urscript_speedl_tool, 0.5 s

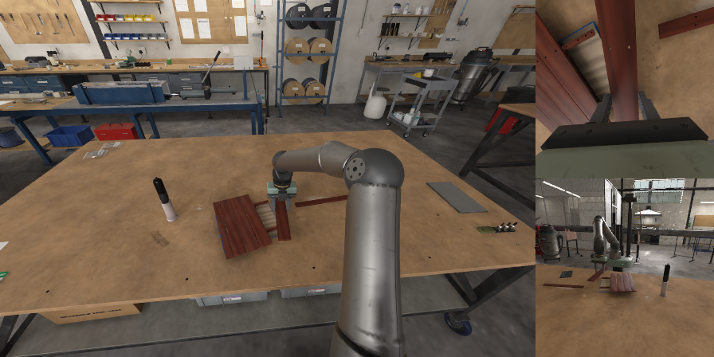R 55 597 602, 0 100 0, 100 0 3, 47. Base. Camera 1456, 0 60 80, 100 0 0

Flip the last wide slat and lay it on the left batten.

speedl(in_tool([0.045, -0.133, 0.063, 0.00, 0.00, -0.61]), a=5)
rq_move(159)
set_base([0.000, 0.000, 0.000])
